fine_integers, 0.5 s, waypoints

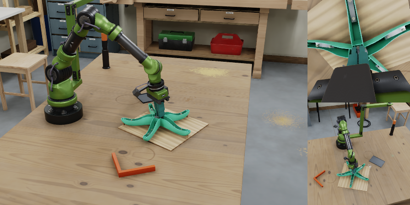R 449 10 66, 11 13 -99, 73 -68 -1, 6. Camera 788 -1380 809, -23 87 -44, 97 25 -1
44871,1015,6633,-28049,-12215,-2269,609

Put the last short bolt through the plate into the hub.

44870,1013,6551,-28063,-12214,-2217,2109
